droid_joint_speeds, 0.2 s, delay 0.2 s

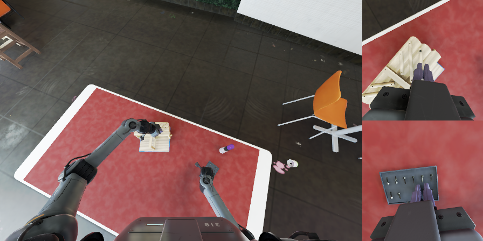R joints -24 -1 -20 76 32 -60 116, 158 -197 23, -12 -18 -98, -82 57 0, 10. L joints 26 32 -51 78 -51 -31 36, 470 155 185, 17 -31 -94, -87 -50 0, 6. Torso joints 702. Base. Head 0 69. Camera 216 0 1050, 36 0 -93, 0 -100 0

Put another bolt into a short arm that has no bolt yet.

[0.00, 0.00, 0.00, 0.00, 0.00, 0.00, 0.00, 0.89, 0.00, -0.02, -0.01, -0.05, 0.04, 0.02, -0.04, 1.00, 0.000, 0.000, 0.000, 0.00, 0.00, 0.00]
